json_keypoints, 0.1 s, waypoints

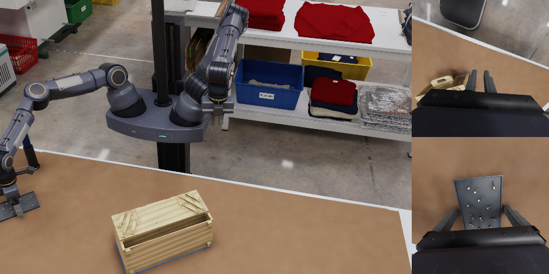R 632 -393 13, 1 0 -100, 71 70 1, 110. L 347 330 312, 0 0 -100, -25 97 0, 16. Base. Camera 1512 532 1186, -77 -16 -62, -22 98 2
{"right": {"points": [631.5, -393.6, 132.9, 586.1, -439.1, 12.5, 678.3, -347.5, 13.3]}, "left": {"points": [347.2, 330.4, 432.3, 342.8, 347.5, 312.3, 351.8, 313.0, 312.4]}, "base": [0.0, 0.0, 0.000]}

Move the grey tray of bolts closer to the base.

{"right": {"points": [631.8, -392.6, 133.9, 600.4, -425.2, 13.8, 664.6, -360.3, 14.1]}, "left": {"points": [346.9, 330.3, 432.4, 342.5, 347.4, 312.4, 351.5, 312.9, 312.5]}, "base": [0.0, -0.1, 0.001]}
